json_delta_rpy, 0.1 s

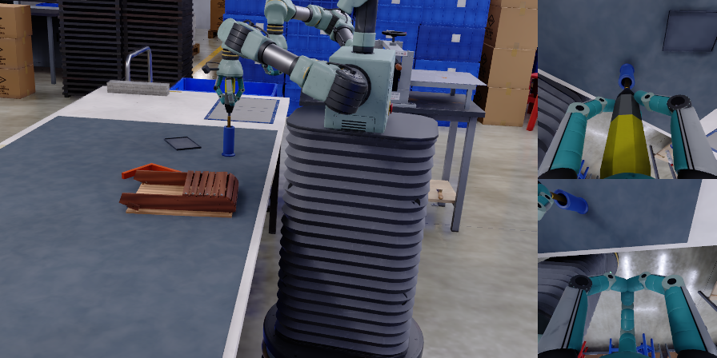R 371 -347 270, 0 0 -100, -42 -91 0, 0, tips 0 -6 132, 5 2 132, -6 4 132. L 485 -178 193, 1 2 -100, 95 -31 0, 27, tips 0 19 144, 7 -21 142, -24 2 143. Base. Camera -126 1845 652, 21 -92 -33, -97 -24 5

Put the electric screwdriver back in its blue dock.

{"left": {"position": {"x": -0.1, "y": 0.1, "z": -10.0}, "grip": 0.09}}
